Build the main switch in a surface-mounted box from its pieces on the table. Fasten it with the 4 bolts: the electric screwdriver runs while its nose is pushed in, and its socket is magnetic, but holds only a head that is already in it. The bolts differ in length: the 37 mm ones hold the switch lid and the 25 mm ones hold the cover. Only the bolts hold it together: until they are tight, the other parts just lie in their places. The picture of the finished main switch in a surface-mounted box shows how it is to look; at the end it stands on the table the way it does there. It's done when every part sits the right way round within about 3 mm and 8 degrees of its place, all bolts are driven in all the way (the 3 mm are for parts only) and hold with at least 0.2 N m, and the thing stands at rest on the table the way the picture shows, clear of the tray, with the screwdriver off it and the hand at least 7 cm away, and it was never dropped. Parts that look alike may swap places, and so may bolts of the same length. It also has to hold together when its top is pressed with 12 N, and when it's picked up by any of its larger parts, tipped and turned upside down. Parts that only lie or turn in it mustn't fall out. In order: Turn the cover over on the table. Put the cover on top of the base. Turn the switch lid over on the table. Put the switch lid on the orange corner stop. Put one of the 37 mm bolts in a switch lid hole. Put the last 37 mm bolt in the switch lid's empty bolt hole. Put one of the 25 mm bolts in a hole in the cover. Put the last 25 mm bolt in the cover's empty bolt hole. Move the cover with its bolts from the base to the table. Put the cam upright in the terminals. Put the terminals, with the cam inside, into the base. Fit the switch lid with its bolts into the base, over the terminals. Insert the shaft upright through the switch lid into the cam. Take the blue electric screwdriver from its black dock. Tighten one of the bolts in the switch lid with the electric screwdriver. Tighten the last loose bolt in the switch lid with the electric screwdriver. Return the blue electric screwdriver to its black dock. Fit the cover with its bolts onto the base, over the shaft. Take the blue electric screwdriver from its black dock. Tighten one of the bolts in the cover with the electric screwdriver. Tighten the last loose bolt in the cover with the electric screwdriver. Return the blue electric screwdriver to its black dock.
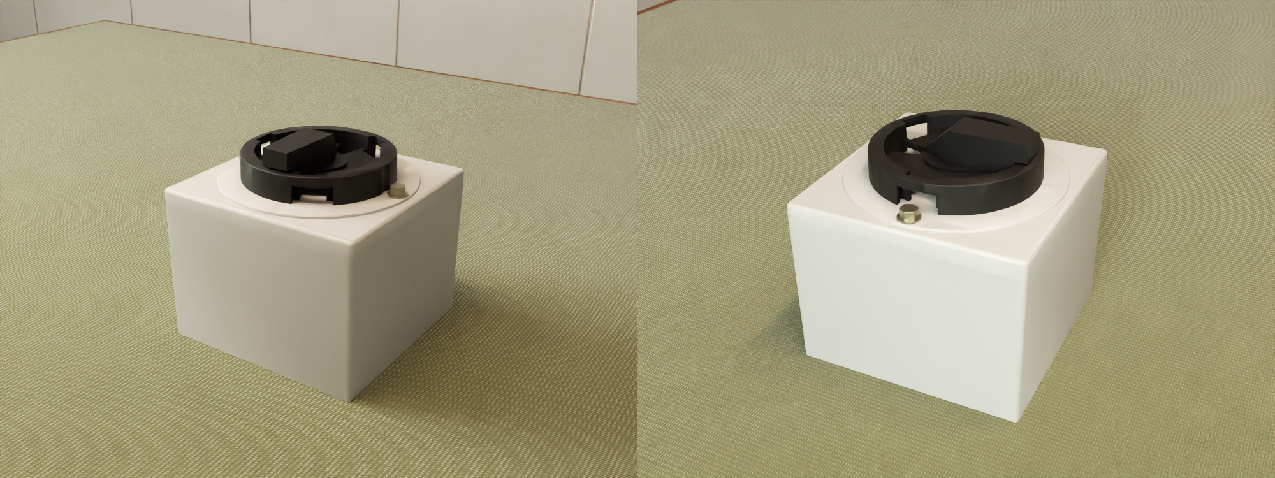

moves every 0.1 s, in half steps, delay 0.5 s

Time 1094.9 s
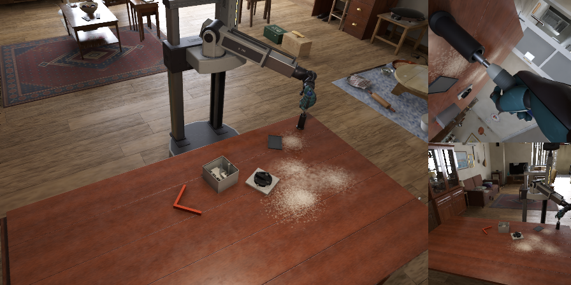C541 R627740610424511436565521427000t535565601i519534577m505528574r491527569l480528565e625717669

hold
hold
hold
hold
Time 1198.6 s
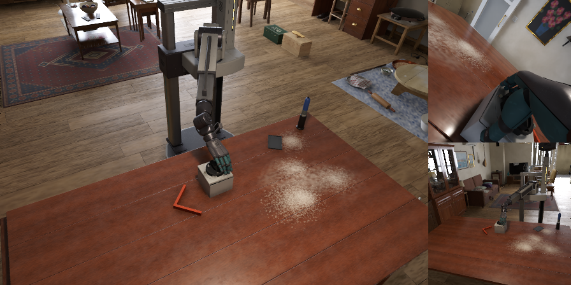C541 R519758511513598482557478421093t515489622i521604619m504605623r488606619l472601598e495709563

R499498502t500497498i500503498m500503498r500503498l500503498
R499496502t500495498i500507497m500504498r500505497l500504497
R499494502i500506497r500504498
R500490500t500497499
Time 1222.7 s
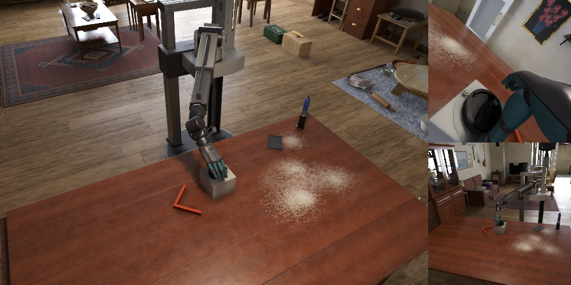C541 R512751494513598482557478421093t515484618i522609616m504611620r488612616l471607595e488703547

hold
hold
hold
hold
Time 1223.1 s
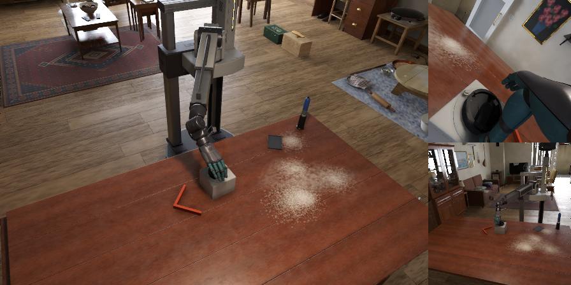C541 R512751494513598482557478421093t515484618i522609616m504611620r488612616l471607595e488703547

hold
hold
hold
hold
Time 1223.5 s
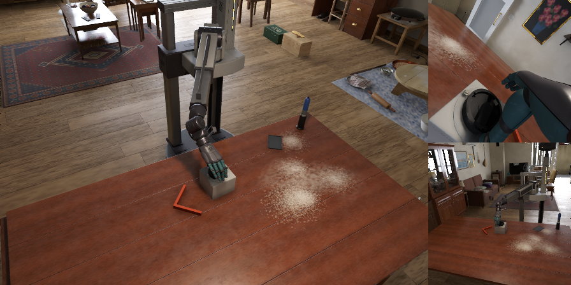C541 R512751494513598482557478421093t515484618i522609616m504611620r488612616l471607595e488703547

hold
hold
hold
hold
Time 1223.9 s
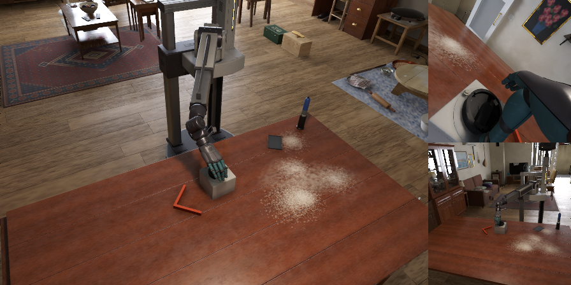C541 R512751494513598482557478421093t515484618i522609616m504611620r488612616l471607595e488703547

hold
hold
hold
hold
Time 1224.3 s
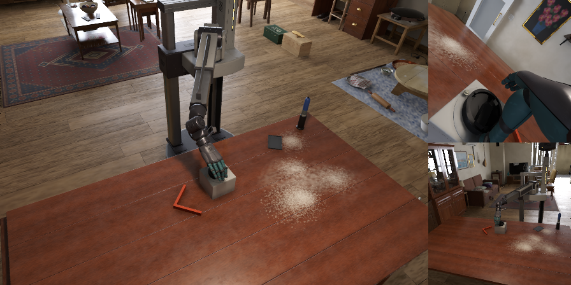C541 R512751494513598482557478421093t515484618i522609616m504611620r488612616l471607595e488703547

hold
hold
hold
hold
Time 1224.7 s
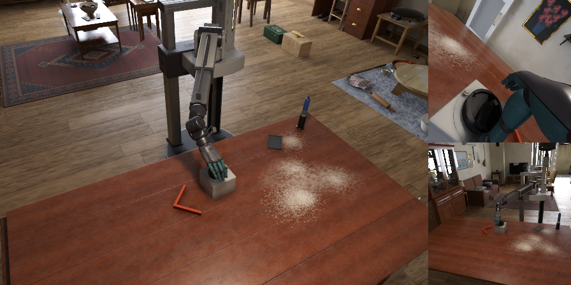C541 R512751494513598482557478421093t515484618i522609616m504611620r488612616l471607595e488703547

hold
hold
hold
hold
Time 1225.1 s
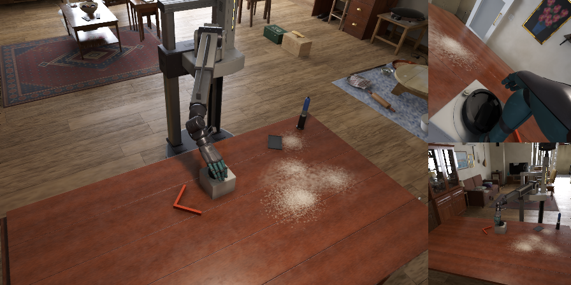C541 R512751494513598482557478421093t515484618i522609616m504611620r488612616l471607595e488703547

hold
R500494500
R500488500
R498480499
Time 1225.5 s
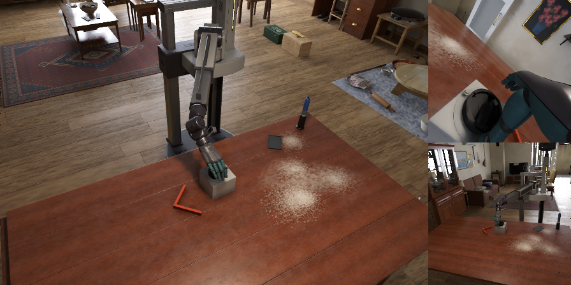C541 R512751494513598482557478421093t515484618i522609616m504611620r488612616l471607595e488703547

R497472500
R496462502
R496454502
R497458500
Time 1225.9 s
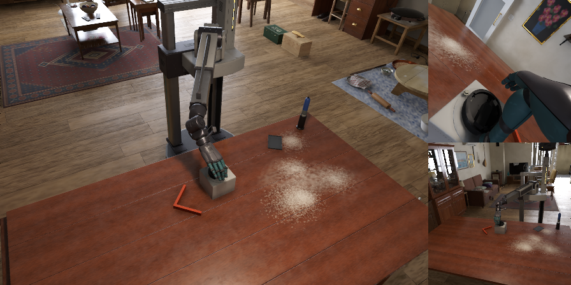C541 R512749494513598482557478421093t515484618i522609616m504611620r488612616l471607595e488702547

R499470502
R500484500
hold
hold
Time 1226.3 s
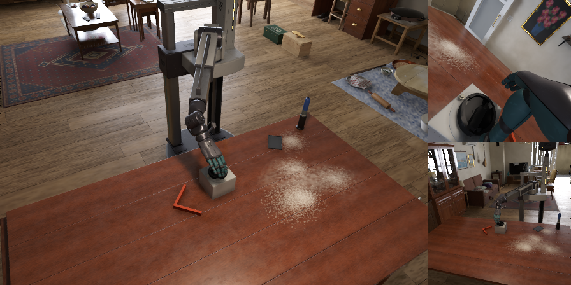C541 R511742495513598482557478421093t515484618i522609616m504611620r488612616l471607595e488696548

hold
R500500500
hold
hold
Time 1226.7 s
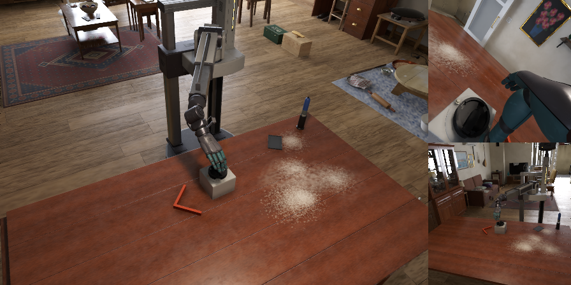C541 R511738495513598482557478421093t515484618i522609616m504611620r488612616l471607595e487692548

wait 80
Rt500502501i500498501m500499500r500499500
Rt500504502i500496502m500497501r500498501l500499501
Rt500505503i500493504m500496502r500496502l500497502
Rt500505503m500496503r500495503l500496503
Ri500498501l500496503
hold
hold
hold
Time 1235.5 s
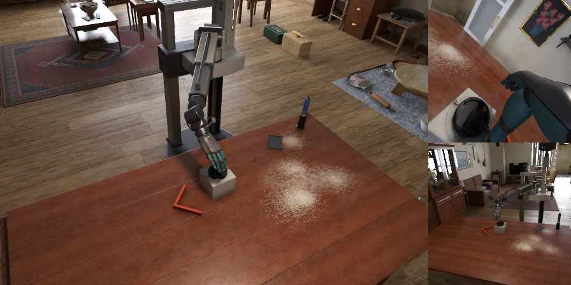C541 R511738495513598482557478421093t515488621i521605618m504607621r488609618l471605596e487692548

hold
hold
hold
hold
hold
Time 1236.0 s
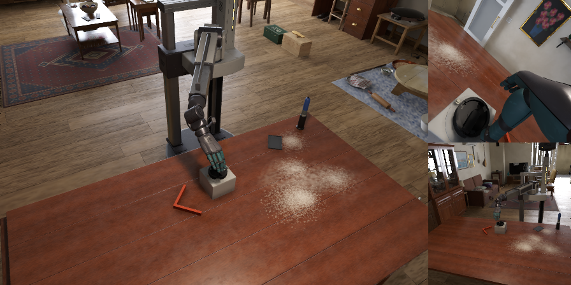C541 R511738495513598482557478421093t515490622i522604619m504606623r488606619l471602598e487692548

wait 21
R506494505500500503500
R515486513501498506500
R532468528501496508500
R548454540502494511500
R560446551502492514500
R565446557503490517500
R567450561504492518500
R572456564506492519500
R575464567508492520500
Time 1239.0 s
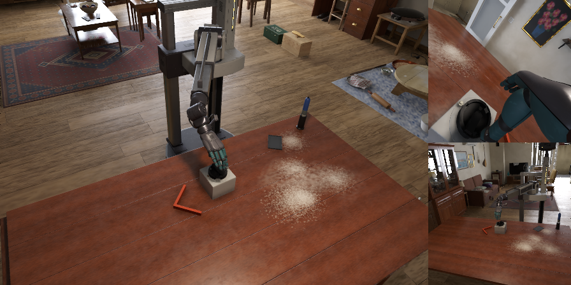C541 R515733499509598483560481422093t515490622i522604619m504606623r488606619l471602598e494686553

R576470565506492522500
R576474565505492521500
R577478568504492522500
R577480571504494522500
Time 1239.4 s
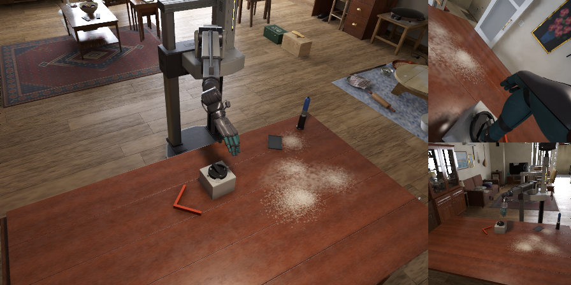C541 R528722512497599485566491425093t515490622i522604619m504606623r488606619l471602598e509674564

R579484572504494522500
R580488570501494523500
R578492569501494523500
R579496572501496523500
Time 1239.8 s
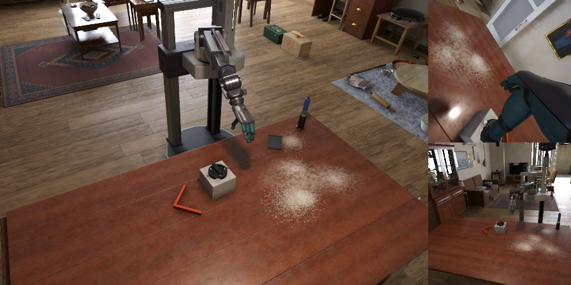C541 R543716526483598488571504429093t515490622i522604619m504606623r488606619l471602598e527666575

R577498571498496523500
R576502569495494524500
R577504571495494524500
R577506571494496523500
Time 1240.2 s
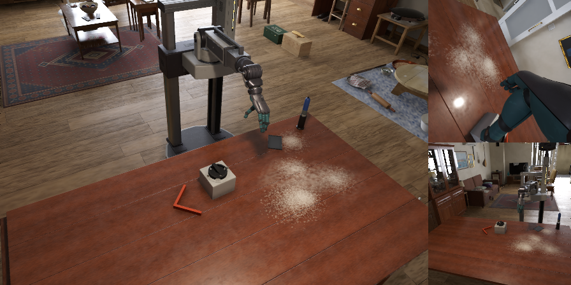C541 R561712543465593487572518432093t515490622i522604619m504606623r488606619l471602598e546663588

R577508571494496523500
R577512571491496523500
R576516569488496523500
R574518568486496522500
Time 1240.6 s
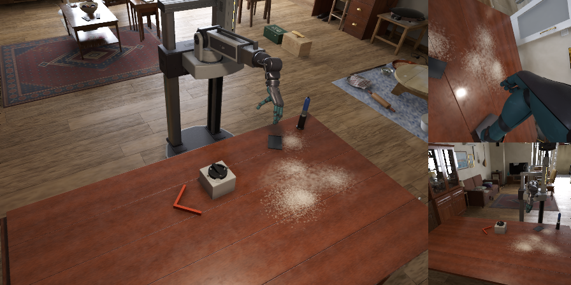C541 R577712559450585483570528434093t515490622i522604619m504606623r488606619l471602598e566663603

R576522569485494521500
R574524568485494521500
R573526570482496522500
R573530570479496519500
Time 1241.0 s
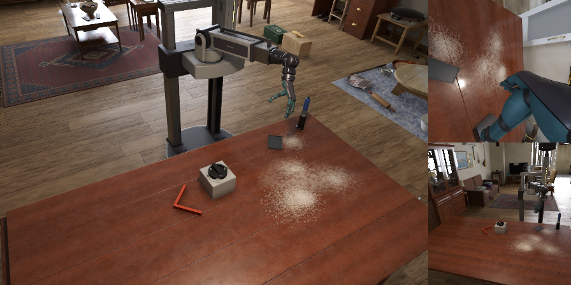C541 R591713572438575476567534434093t515490622i522604619m504606623r488606619l471602598e585667618

R573534570477494518500
R571538569477494518500
R570540568475494517500
R568544566475494514500
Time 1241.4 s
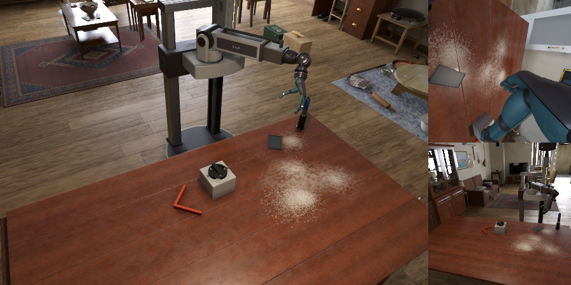C541 R608718589427559464563536431093t515490622i522604619m504606623r488606619l471602598e604676635

R566550565473494513500
R565558564473492513500
R561562559473492513500
R553562553476492512500
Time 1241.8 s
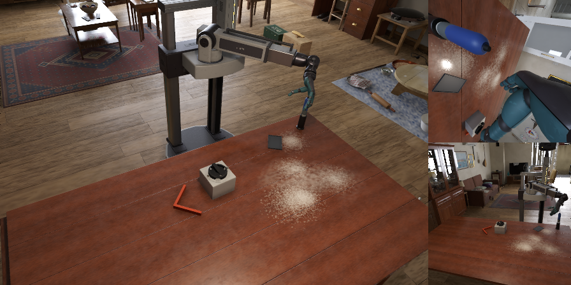C541 R622724602423544454561532428093t515490622i522604619m504606623r488606619l471602598e621690653

R548560547479494509500
R535546533485494507500
R523530519490496503500
R510512507496498502500
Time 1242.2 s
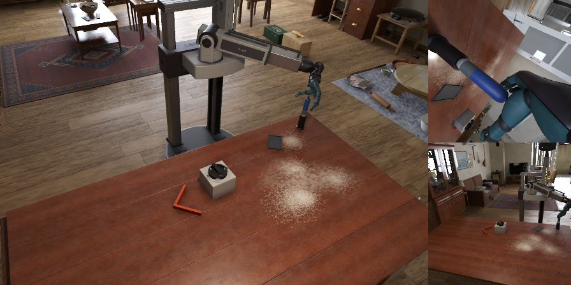C541 R636735616422525443563523425093t515490622i522604619m504606623r488606619l471602598e634709670

R503504502
hold
hold
hold
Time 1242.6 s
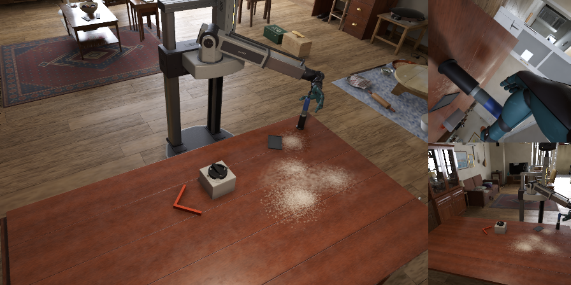C541 R645745625424512436565516426093t515490622i522604619m504606623r488606619l471602598e641724679

hold
hold
hold
hold
hold
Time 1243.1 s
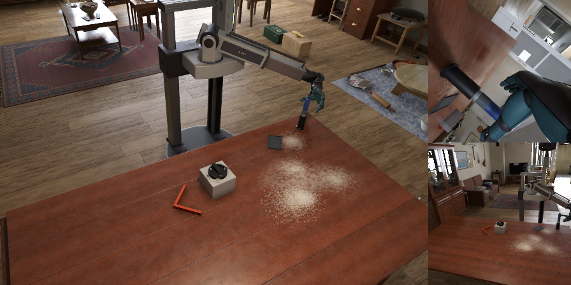C541 R646746626424511436565516426093t515490622i522604619m504606623r488606619l471602598e642725679

hold
R496500495
R488500489
R476500478
R463500466
R453500456500502500500
R450500454
R455500460
R463498469
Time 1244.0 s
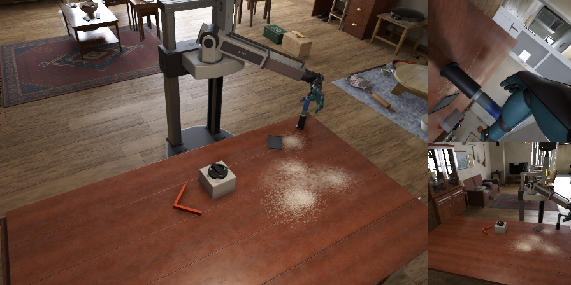C541 R644746624424511436565516426093t515490622i522604619m504606623r488606619l471602598e640724678

R472498474
R476500478
R483502483
R485500487
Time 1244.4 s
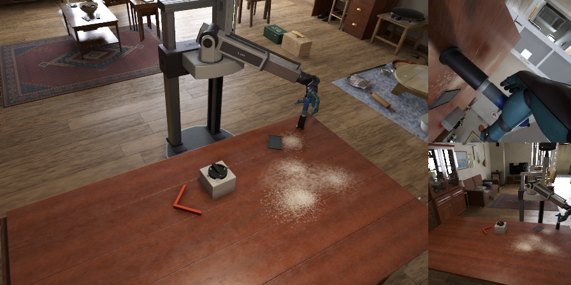C541 R634746615423510437564516425093t515490622i522604619m504606623r488606619l471602598e631724670

R488500489
R493500493
hold
hold
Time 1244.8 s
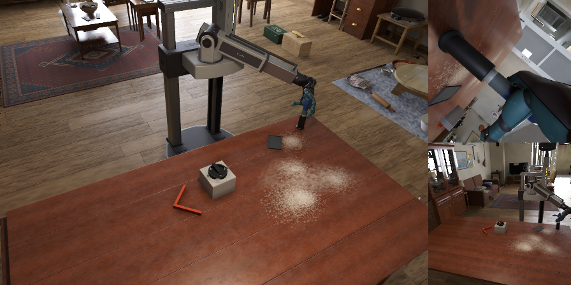C541 R629746611423511437564516425093t515490622i522604619m504606623r488606619l471602598e626724667

hold
hold
Ri500498501m500499500
Rt505512502i500479503m501489501r500497501
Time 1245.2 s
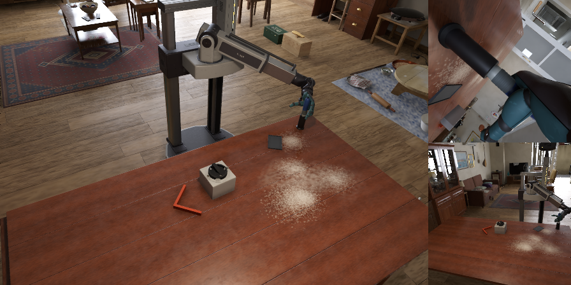C541 R627746610423510437564516425093t515490622i522604619m504606623r488606619l471602598e625724666

Rt512536500i500448493m501463496r500473503l501489505
Rt517561489i498435467m501435474r502439489l503464506
Rt514560481i497450454m501438456r503428460l508436487
Rt507536485m501460456r503448448l509439464
Rt502514491i499495484r502477458l506463464
Rt500509494m500496488l503487474
Rt500508495i500497494r500500495l501499492
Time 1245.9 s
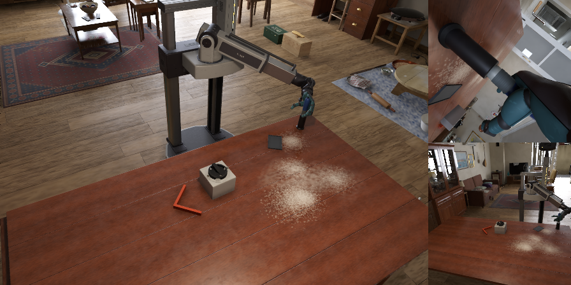C541 R627746610423510437564516425025t526522623i522555614m505569620r488579623l472589604e625724666

Rt499508495r500500498l501499495
Rm500500499r500500498l501500495
Rt499505497r500500497l502499492
Rt498505496l502500493
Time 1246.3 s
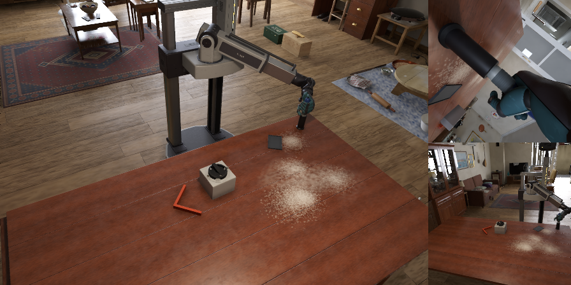C541 R627746610423510437564516425000t536555609i519535584m505529576r492526570l480529570e625724666

Rt498506495i500499497l503500494
Rt498507495l503500493
Rt498506495i500499497
Rt498507496i500499497l503499492
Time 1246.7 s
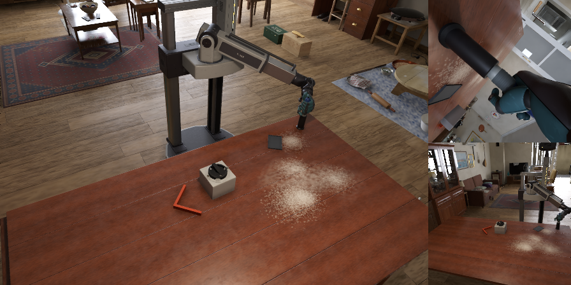C541 R627746610424510436564516425000t536561605i519534581m505529574r492526569l480529568e625724666

Rt498507496i500499496l503499491
Ri500499497
Ri500498497l503500490
Ri500498496
Rl503500490
Rl503500489
hold
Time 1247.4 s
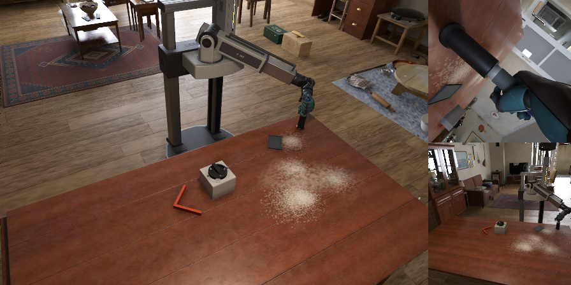C541 R627746610424510436565516425000t534565601i519535579m505529574r492526568l481529567e624724666

hold
Rl503500488
hold
Rr499500500
Rl503500487
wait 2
R500494497
R500484497r499500501l503501487
R500472497
R500464497l503501486
R498448499r500500501
R497430500t498504498
R497414498l502501486
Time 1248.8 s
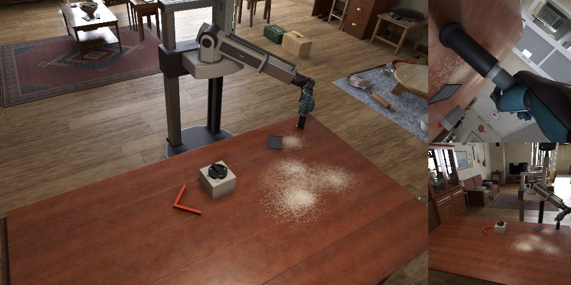C541 R627745610424510436565516425000t534566601i519535579m505529574r492526568l481528566e624723666

R495410494l502501485
R475428477500504500500
R448458453500510500500
R429482434500512500500r500500499
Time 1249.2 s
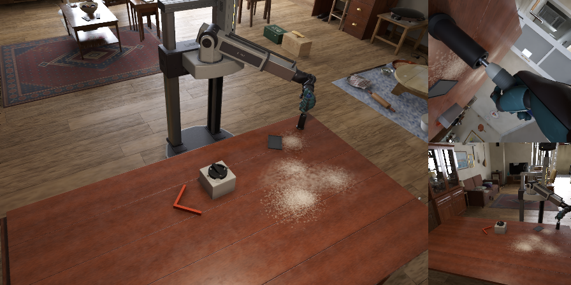C541 R627736610423510436564516425000t534566601i519535579m505529574r492526568l481528566e624714666

R422492427500512500500
R421494425500514500500
R422494427500514500500
R422494427500514500500
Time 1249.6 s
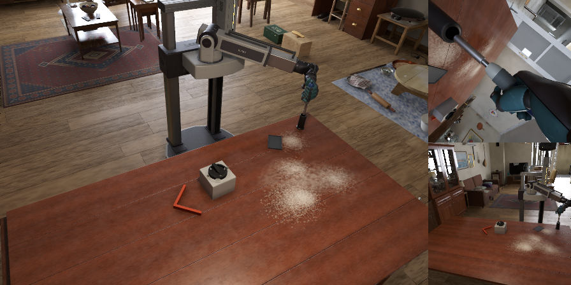C541 R624720607422510438563516424000t534565602i519535579m505529574r492526569l481528565e620701662

R421494425501512498500
R422494427500512497500
R422494427498512499500
R421496428500514500500
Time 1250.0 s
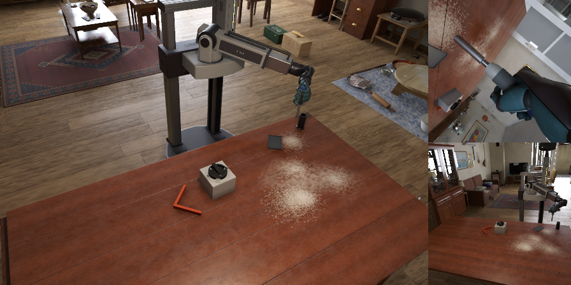C541 R606718590416510447554516417000t534565602i519535579m505529574r492526569l481528565e610700648

R422496431500514500500
R421494428501512498500
R421494428501512498500
R420496427501512498500
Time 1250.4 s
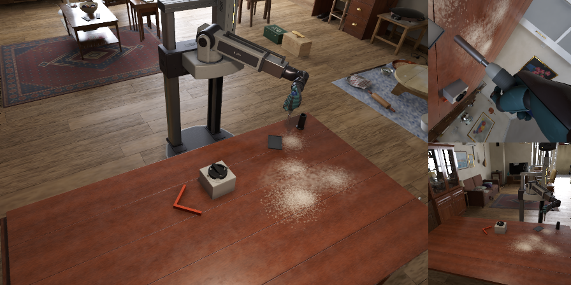C541 R589717575411510455546515412000t534566602i519535579m505529574r492526569l481528565e599699634

R422496427500512500500
R422494427500512500500
R422496427500512500500r499500499l501501486
R420496427500514497500
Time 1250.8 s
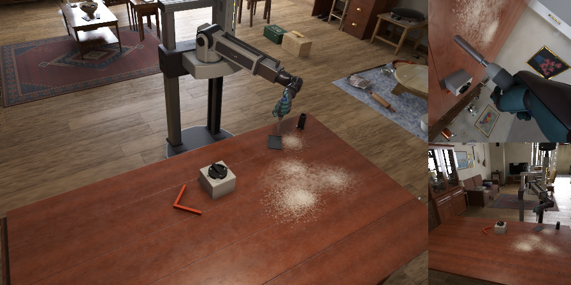C541 R574716563407510463538516409000t534566602i519535579m505529574r492526569l481528565e589698619

R422496427500512497500
R421494425500512500500
R421496428500512500500
R421496428500512500500t498504497
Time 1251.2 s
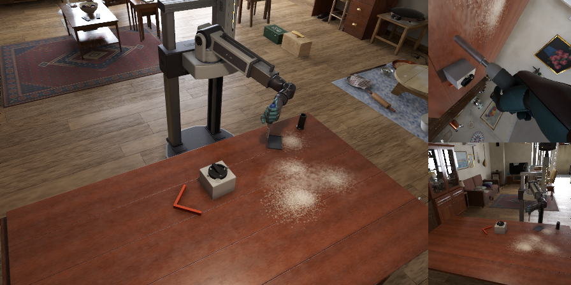C541 R558715548404510473529516406000t534566602i519535579m505529574r492526569l481528565e579698603

R424494428500512500500
R424492428500512497500r500500499
R424492428500512497500
R426494429500512500500
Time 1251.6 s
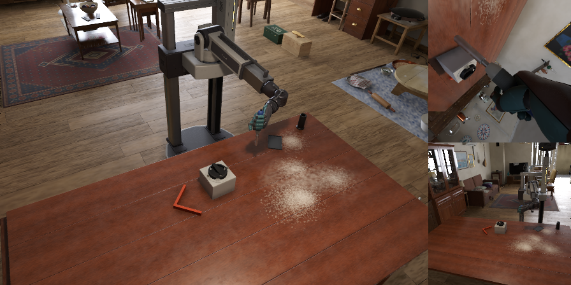C541 R541714533402510482519516403000t534566602i519535579m505529574r491526568l480528565e569697586

R429496431500512500500t498503498
R444498447498508499500
R461498465498504499500
R481498482500502500500
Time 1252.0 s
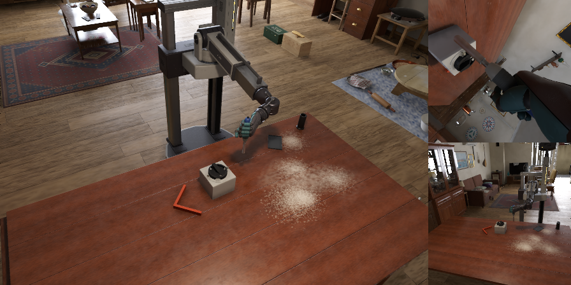C541 R524713519401510492510516402000t534566601i519535579m505529574r491526568l480528565e559696569

Rr501500500l501501486
hold
hold
hold
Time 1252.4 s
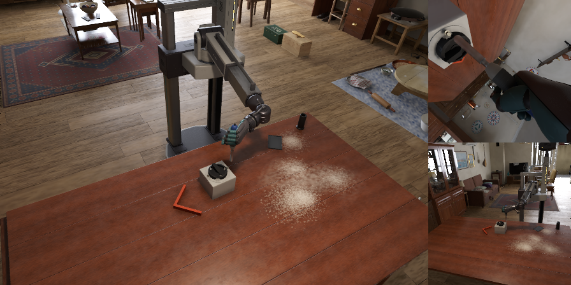C541 R511712507401510500502516401000t534565601i519535579m505529574r491526568l480528565e551696556

Rt498503499
Rr499500499
hold
hold
